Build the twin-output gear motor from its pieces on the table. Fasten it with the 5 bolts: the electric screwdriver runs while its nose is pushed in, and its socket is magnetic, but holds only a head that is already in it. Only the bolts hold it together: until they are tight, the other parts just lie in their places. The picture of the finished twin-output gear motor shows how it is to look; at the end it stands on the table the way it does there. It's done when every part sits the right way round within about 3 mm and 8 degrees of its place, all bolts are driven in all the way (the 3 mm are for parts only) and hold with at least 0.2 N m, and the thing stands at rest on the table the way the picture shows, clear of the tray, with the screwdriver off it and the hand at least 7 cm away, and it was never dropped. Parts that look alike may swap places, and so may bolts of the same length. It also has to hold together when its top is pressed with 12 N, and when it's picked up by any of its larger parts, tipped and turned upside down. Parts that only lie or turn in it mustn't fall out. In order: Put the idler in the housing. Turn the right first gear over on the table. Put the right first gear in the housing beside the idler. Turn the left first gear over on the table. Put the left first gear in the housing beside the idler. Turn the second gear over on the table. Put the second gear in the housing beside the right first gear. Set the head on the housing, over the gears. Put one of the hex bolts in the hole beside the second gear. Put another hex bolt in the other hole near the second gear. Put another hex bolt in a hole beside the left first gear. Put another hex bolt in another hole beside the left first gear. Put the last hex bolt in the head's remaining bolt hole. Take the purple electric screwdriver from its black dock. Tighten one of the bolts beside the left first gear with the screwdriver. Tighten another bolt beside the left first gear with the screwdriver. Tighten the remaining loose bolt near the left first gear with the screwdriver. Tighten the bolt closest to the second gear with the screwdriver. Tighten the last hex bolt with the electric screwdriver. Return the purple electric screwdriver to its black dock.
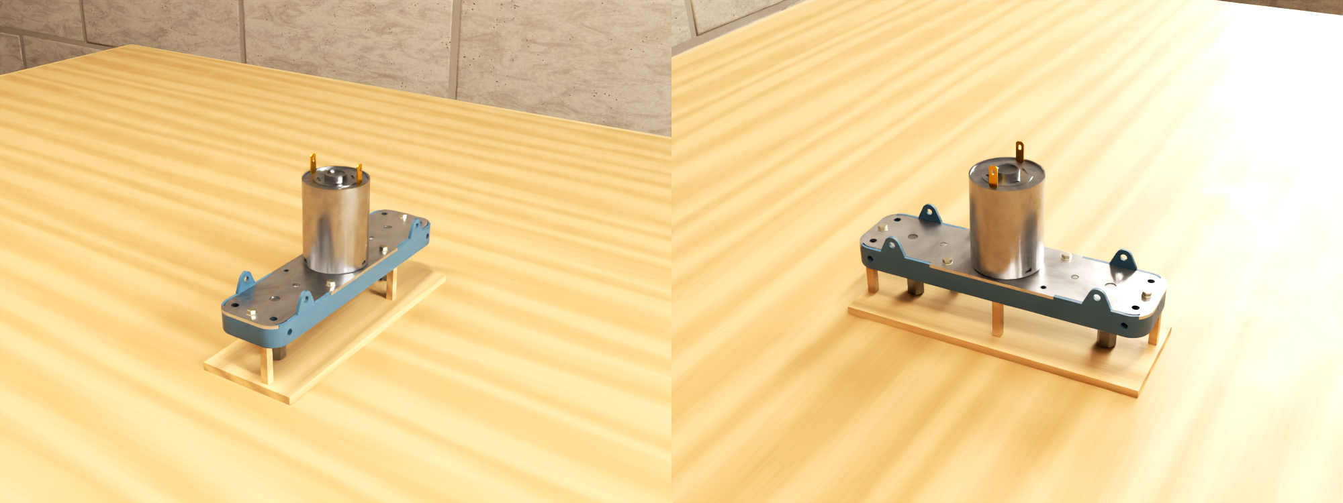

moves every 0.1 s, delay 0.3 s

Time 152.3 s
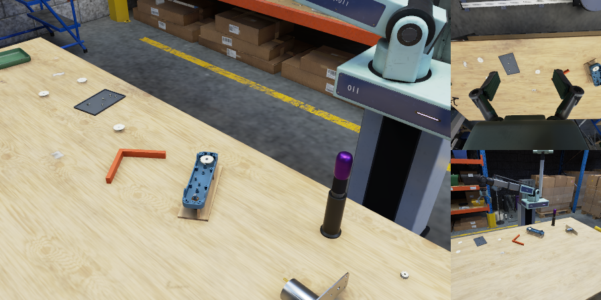C536 R445601587499600500572500431096e467551578

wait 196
R500497500
R500490500
R500482500
R500476500
R500477500e500476500
R500484500
hold
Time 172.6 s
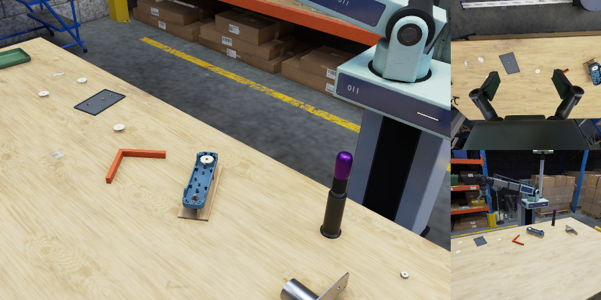C536 R445598587499600500572500431096e467548578

hold
hold
hold
hold
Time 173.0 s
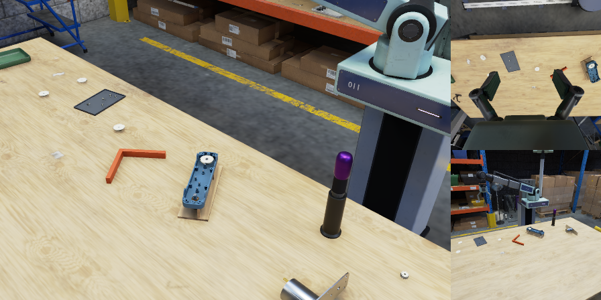C536 R445592587499600500572500431096e467543578

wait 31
R500501496500498500500
R499503489500495500491
R498506477500490500500
R498509463500485500486
R498511450500481500500
R500513440500478500495
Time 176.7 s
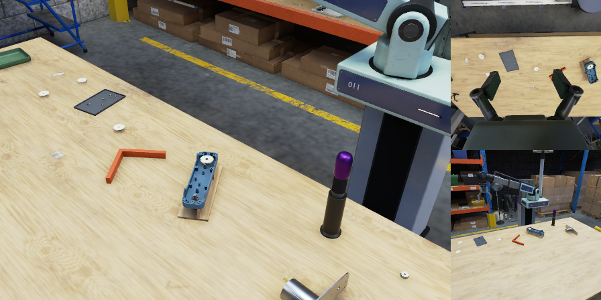C536 R444592585499600500574500433087e467543577

R501514435500477500500
R503515433500478500496
R505515432500479500500
R507515433499481500496
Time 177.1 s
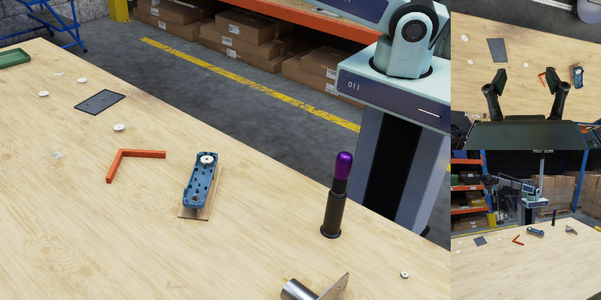C536 R444596568500600500587500451075e467546564

R510515434499482500500
R515515435499483500496
R522516437500484500500
R529516439500486500496
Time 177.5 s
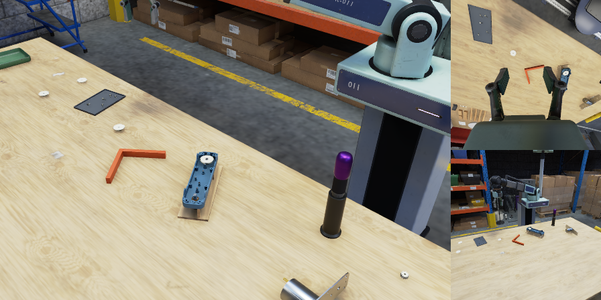C536 R445601545500600500597500474066e469551544

R533516441500487500500
R535515443499487500496
R536515444499487500500
R536516444499487500496
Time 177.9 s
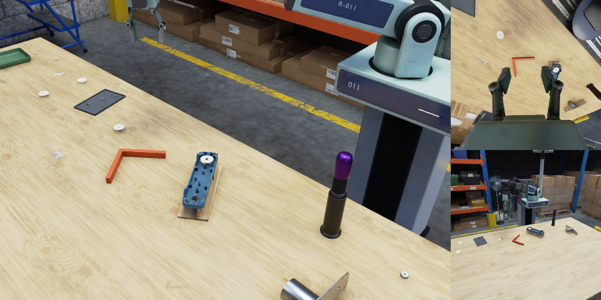C536 R453607524500600500600500492058e475556525

R536516443499488500500
R534516443499488500496
R534516444500488500500
R535516443500488500496
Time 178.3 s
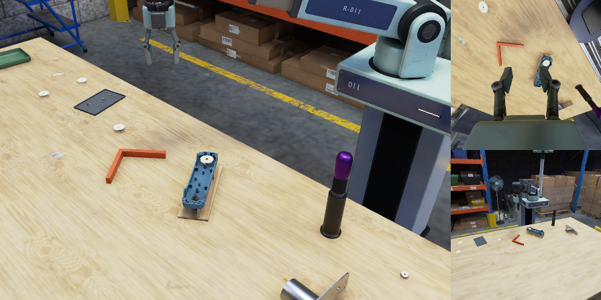C536 R464612504499600500600501508051e487561508

R537515443500488500500
R538514443499489499496
R537514444499489499500
R537515444499489500497
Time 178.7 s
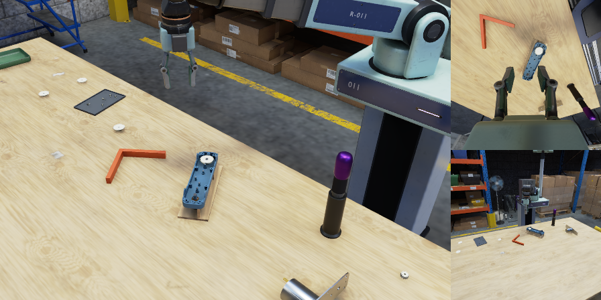C536 R478618482499600500597501523045e502567488

R537516444499489500500
R539516444499489500496
R541514444500489500500
R542513445500489500496
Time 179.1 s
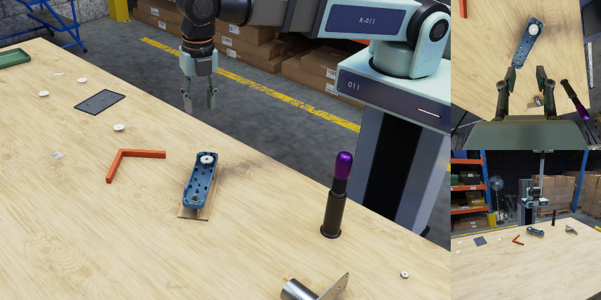C536 R490624462499600500593501536039e513571472

R543513446500489499500
R543514447499489499500
R544514448499489499500
R544515449499489500500
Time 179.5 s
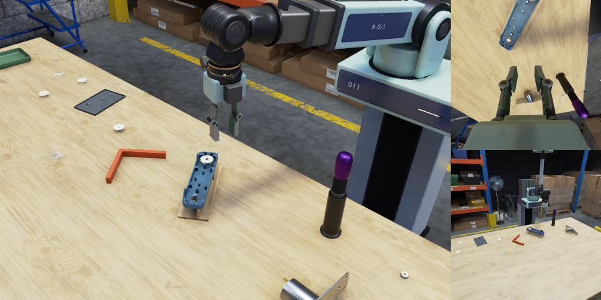C536 R502628446499600500589501546032e522574461

R545516450499489500500
R547516451499489500503
R550516455499489499503
R553517459500489499503
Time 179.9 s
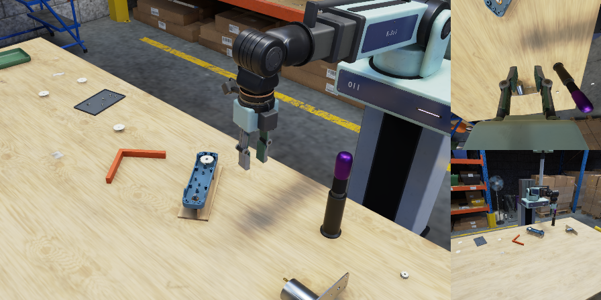C536 R519634426499600500581501559032e537579443

R556519464500489499494
R557520468500489500500
R558521472499488500500
R559522475499488500505
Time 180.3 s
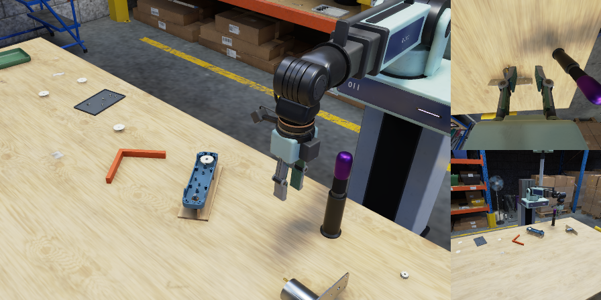C536 R534639412500600500574500568036e547583433

R560522478499488499500
R561524480500487499500
R562525482500487499500
R562527484500486499500
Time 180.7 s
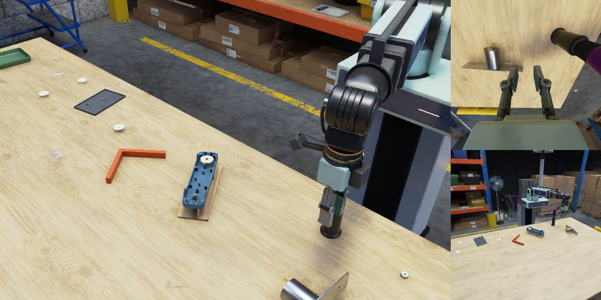C536 R554646402499600500564501577030e564589425

R563528486499486499500
R563530489499485499500
R562531491499484500500
R560533493500484500500
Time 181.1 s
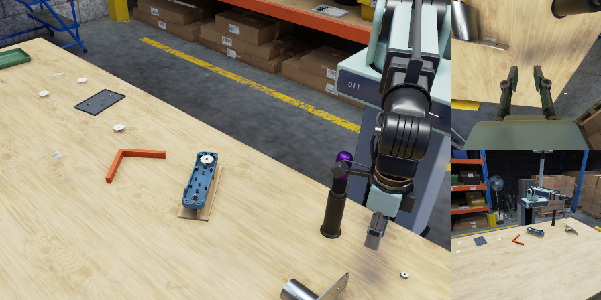C536 R575655396500600500551500586030e581596420

R553533494500485499500
R542532496500487499500
R528527498500491499500
R516520499
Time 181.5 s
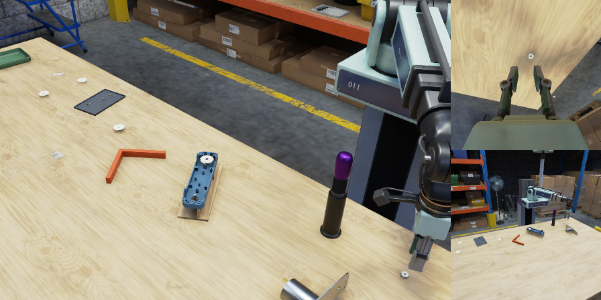C536 R598667392499600500532501595030e602607417

R507512499
R502506499500499500500
hold
hold
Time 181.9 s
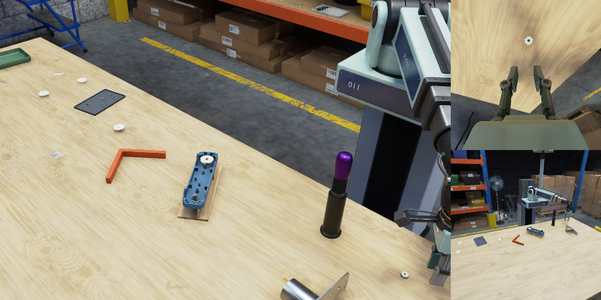C536 R606674392500600500525500597030e607612416

R500500500
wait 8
R499500501500500501500
R497500502501500505500
R494501503503501510503
R491501504504501516503
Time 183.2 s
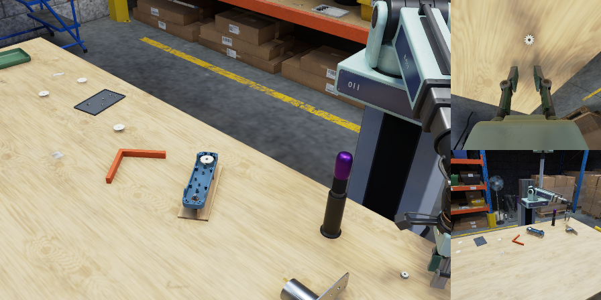C536 R606675391500600500524500597030e608613416

R488501504505501520497
R487501505505501521500
R487501505506502522492
R487501505506502522500
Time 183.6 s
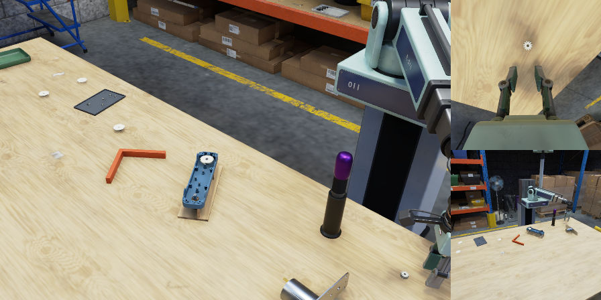C536 R604676393487599503525500597033e611614415

R487501505506501522500
R487501505506501522500
R487501505506501522500
R488502505505501521500
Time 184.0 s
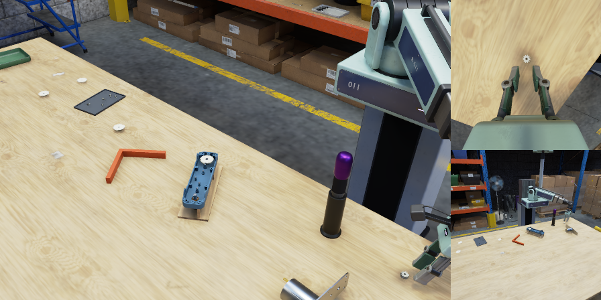C536 R599676395460591511527500596026e620618413

R491504504504501517503
R494506503503501511503
R497506501502501505503
R499503500501500502494
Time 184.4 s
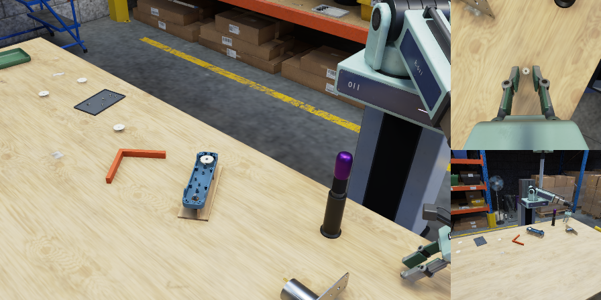C536 R595677396440578517528500596026e626625410

hold
hold
hold
hold
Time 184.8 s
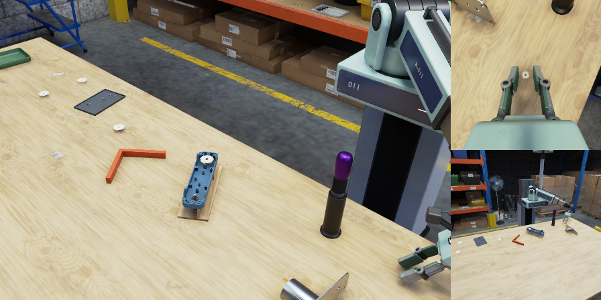C536 R594678397436575519528500596022e627628410

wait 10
R499501500
R499502500
R498502500
R499502499
R499502499
R500502499
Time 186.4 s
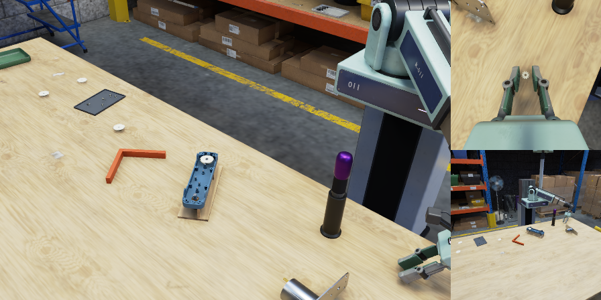C536 R594679397436575519528500596024e627628410

R500503500
R500500500
hold
hold
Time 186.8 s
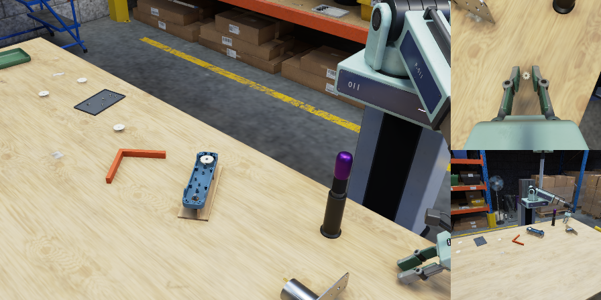C536 R593679396436575519528500596024e627629409

hold
hold
hold
R500500500500500500486
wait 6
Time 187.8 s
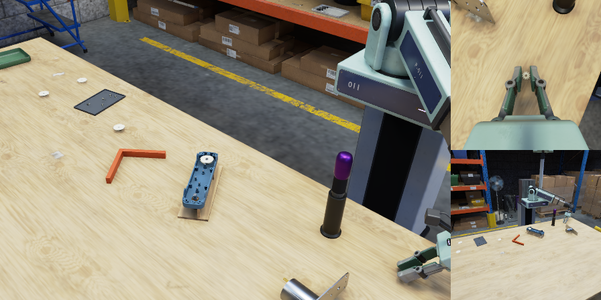C536 R593679396436575519528500596015e627629410

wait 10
R500498500
R500494500
R496488500500500499500
R490482499499499497500
R479477499498499494500
R466474500497498490500
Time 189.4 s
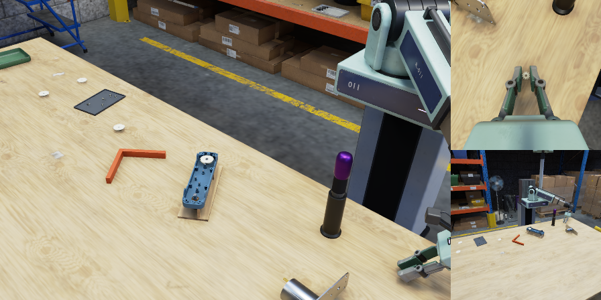C536 R593678396436575519528500596015e627628410

R455474501497498487500
R448475503496498486500
R444477505496497486500
R441478507496497486500
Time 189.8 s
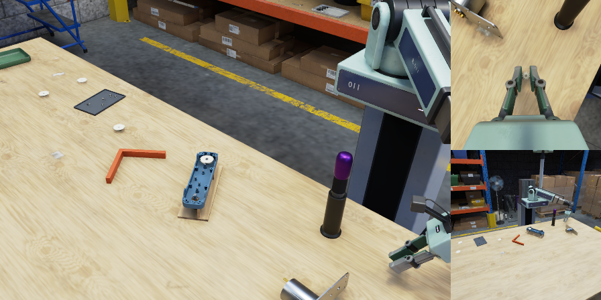C536 R585670396443580516527500596015e620620411

R439480510496497487500
R439482514497497490500
R440484520498497493500
R442486526499497496500
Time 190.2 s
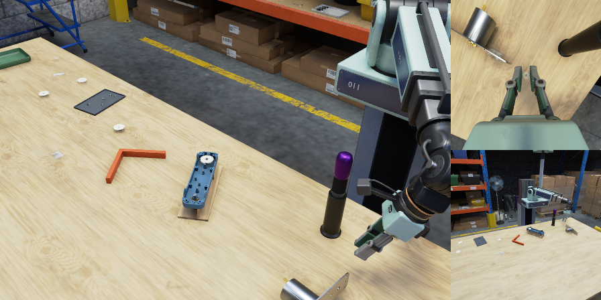C536 R566662398457590511524500597015e598609415

R443488530
R443490533500498500500
R443492535500497500500
R443492536
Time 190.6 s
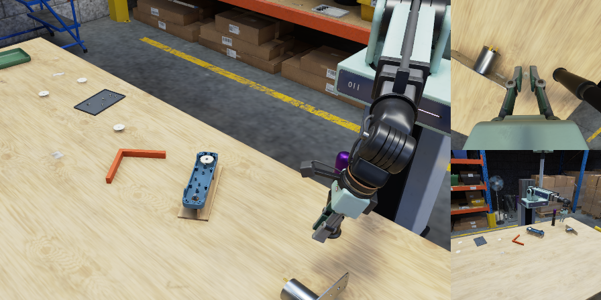C536 R546657405465594507521500598015e577602423

R444493536500497501500
R445493536501497501500
R446494537501497502500
R447495537501497502500
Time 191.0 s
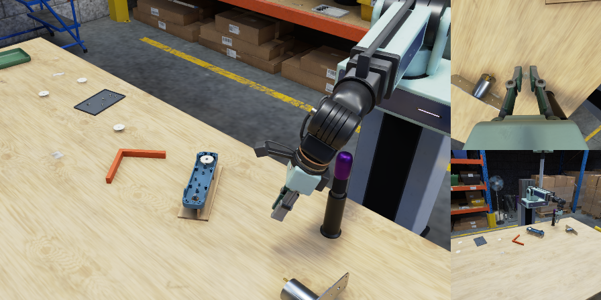C536 R526654417466594506518501598015e561599433

R449498539501497504500
R452501542501497507500
R455505547501497511500
R459508550502497515500
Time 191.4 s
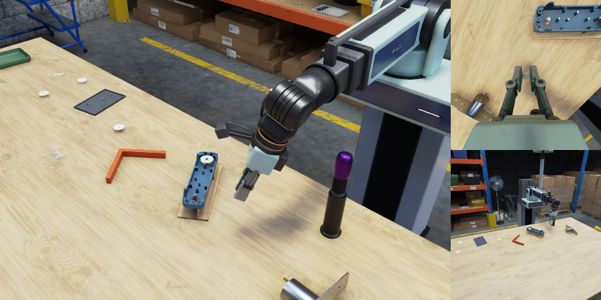C536 R508652430464593505514500599015e547598444

R463512552502497518500
R467514553502497519500
R474517548502498518500
R480519539501498515500
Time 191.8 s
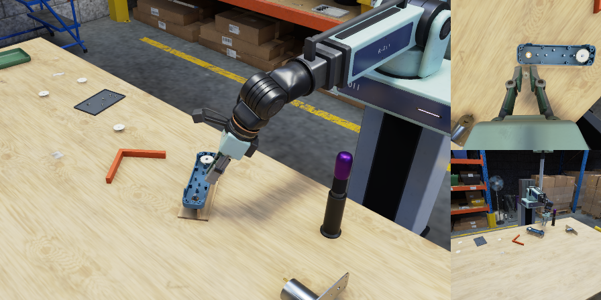C536 R493654446453588505510500599015e539600457

R488518526501499511500
R494515513
R498510505
R500505501500500501500
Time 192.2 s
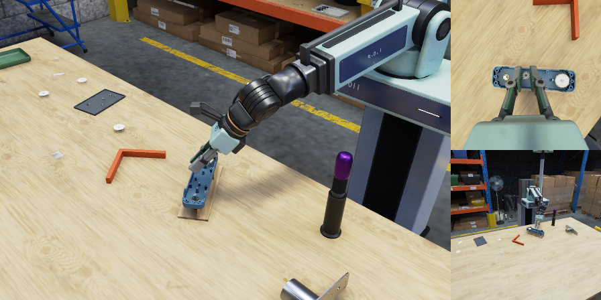C536 R484660461437577504508500600015e540609471

hold
hold
hold
hold
